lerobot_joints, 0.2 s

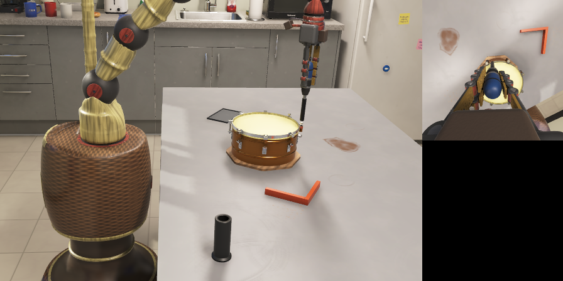R joints 13 31 5 60 -1 85 22, 711 -156 288, 0 -1 -100, -58 -82 1, 30. Torso joints 45. Base. Camera 264 -1623 694, 9 92 -39, 100 -8 3
{"j1.pos": 12.8, "j2.pos": 31.0, "j3.pos": 4.5, "j4.pos": 59.6, "j5.pos": -0.7, "j6.pos": 85.0, "j7.pos": 22.4, "grip.pos": 23, "t1.pos": 45.3, "forward.pos": 0.0, "left.pos": 0.0, "turn_left.pos": 0.0}

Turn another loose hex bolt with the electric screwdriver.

{"j1.pos": 11.5, "j2.pos": 32.3, "j3.pos": 4.3, "j4.pos": 58.2, "j5.pos": -0.5, "j6.pos": 85.0, "j7.pos": 23.6, "grip.pos": 0, "t1.pos": 45.4, "forward.pos": 0.0, "left.pos": 0.0, "turn_left.pos": 0.0}
